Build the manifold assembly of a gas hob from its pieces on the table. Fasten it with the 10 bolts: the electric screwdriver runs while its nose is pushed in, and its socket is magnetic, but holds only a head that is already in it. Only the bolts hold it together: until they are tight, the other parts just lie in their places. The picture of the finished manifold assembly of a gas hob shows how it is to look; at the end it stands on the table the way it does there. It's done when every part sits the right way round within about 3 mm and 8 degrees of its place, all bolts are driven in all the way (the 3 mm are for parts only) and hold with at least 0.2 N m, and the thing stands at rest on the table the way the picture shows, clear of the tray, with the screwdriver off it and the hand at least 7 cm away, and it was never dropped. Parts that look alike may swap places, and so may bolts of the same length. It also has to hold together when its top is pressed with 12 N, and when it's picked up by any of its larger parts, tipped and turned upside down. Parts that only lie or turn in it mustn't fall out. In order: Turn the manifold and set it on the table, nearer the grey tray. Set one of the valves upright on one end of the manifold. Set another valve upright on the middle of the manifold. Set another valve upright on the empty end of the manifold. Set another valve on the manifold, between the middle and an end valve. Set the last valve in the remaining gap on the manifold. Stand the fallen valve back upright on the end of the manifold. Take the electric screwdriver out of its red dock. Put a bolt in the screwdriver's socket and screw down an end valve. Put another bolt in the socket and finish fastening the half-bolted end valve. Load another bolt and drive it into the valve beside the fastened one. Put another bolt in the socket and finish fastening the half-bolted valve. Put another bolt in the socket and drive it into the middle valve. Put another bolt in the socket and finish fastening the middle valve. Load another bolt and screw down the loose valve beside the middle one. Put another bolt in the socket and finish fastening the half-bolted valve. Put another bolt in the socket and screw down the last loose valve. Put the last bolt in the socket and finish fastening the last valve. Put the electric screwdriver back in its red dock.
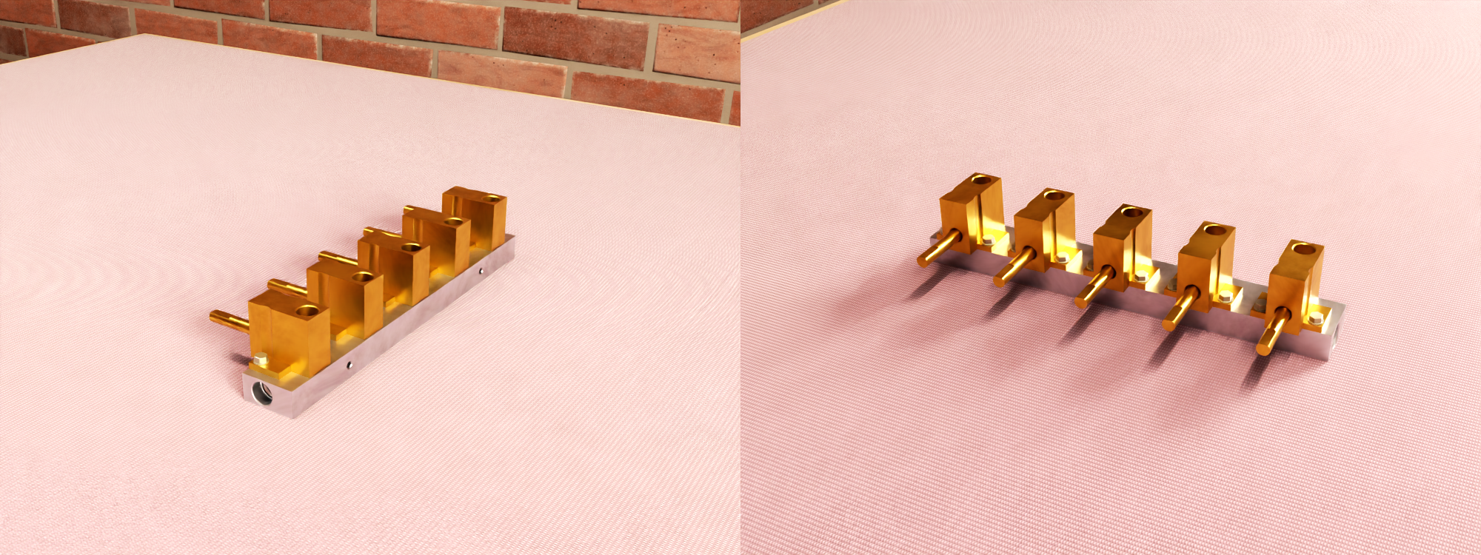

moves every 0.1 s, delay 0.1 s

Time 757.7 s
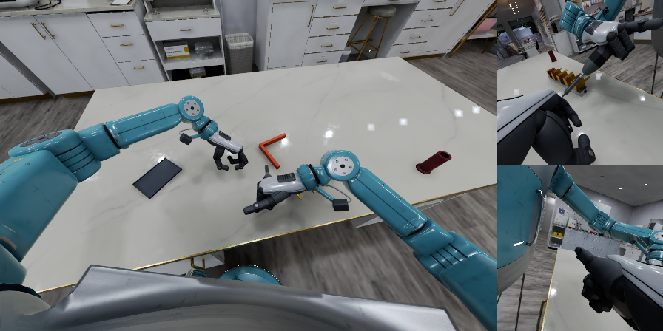C555 R509602290457578455410466528000t565596579i522533564m505530563e601590257 L485616329501591459400498494007t518469607i518437608m506457574e407564303

R539471524487508509500
R539473524486508510500
R540473524486508510500
R541475523486508510500
R542476522486508509500
